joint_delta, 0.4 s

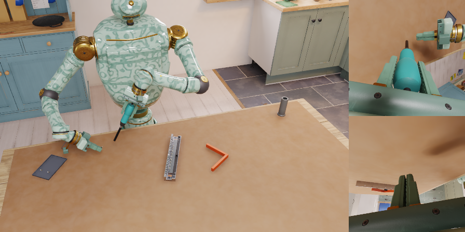R joints 6 46 -13 99 117 -92 110, 369 -254 60, 0 72 -70, -96 -20 -20, 2. L joints 68 12 -67 111 100 -103 101, 371 -91 248, 1 -48 -88, -35 -82 44, 37. Torso joints 343. Base. Camera 1577 -175 1108, -78 20 -60, 26 97 -1

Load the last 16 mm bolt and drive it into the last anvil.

R500474476505514541643501 L466482504492465506488490
